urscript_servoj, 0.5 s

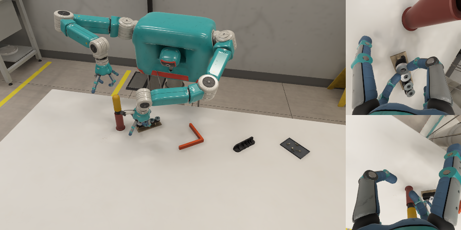R joints 84 82 -75 134 97 -81 -8, 339 -280 930, 0 0 -100, 21 98 0, 38, tips 0 -26 111, 96 0 109, 0 26 111, -96 0 108. L joints 74 11 -64 64 -92 84 -41, 441 -58 810, -26 -24 -94, -21 -93 30, 21, tips 0 18 111, 82 0 119, 0 -16 111, -82 0 118. Torso joints 389. Base. Camera 1302 339 1649, -74 -20 -64, -27 96 2
servoj([1.4575, 1.4233, -1.3147, 2.3427, 1.6993, -1.4196, -0.1378]) # right
rq_move(179) # right
set_thumb([0.000, -0.026, 0.111]) # right
set_index([0.096, 0.000, 0.109]) # right
set_middle([0.000, 0.026, 0.111]) # right
set_ring([-0.096, 0.000, 0.108]) # right
servoj([1.2986, 0.1887, -1.1197, 1.1222, -1.6070, 1.4677, -0.7219]) # left
rq_move(212) # left
set_thumb([0.000, 0.018, 0.111]) # left
set_index([0.082, 0.000, 0.119]) # left
set_middle([0.000, -0.016, 0.111]) # left
set_ring([-0.082, 0.000, 0.118]) # left
set_torso([0.389])
set_base([0.000, 0.000, 0.0000])

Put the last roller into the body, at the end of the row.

set_index([0.095, 0.000, 0.109]) # right
set_middle([0.000, 0.025, 0.111]) # right
set_ring([-0.095, 0.000, 0.109]) # right
servoj([1.3064, 0.1565, -1.1172, 1.0381, -1.5731, 1.4990, -0.7780]) # left
rq_move(242) # left
set_thumb([0.000, 0.016, 0.110]) # left
set_middle([0.000, -0.012, 0.108]) # left
set_base([0.000, 0.000, 0.0001])
